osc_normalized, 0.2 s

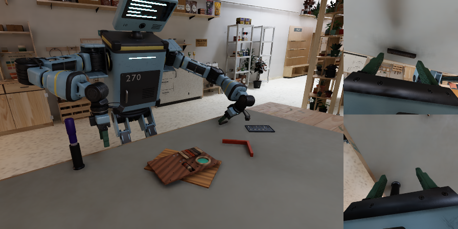R 429 -339 122, -1 0 -100, 100 -7 -1, 76. L 398 442 32, -68 -6 -73, 9 -100 0, 85. Base. Camera 1213 -500 472, -80 51 -31, 55 83 -3

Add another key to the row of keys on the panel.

[0.000, 0.000, 0.000, 0.000, 0.000, 0.000, -0.39, 0.000, 0.000, -0.052, -0.001, 0.000, 0.007, -0.55, 0.000, 0.000, 0.000]
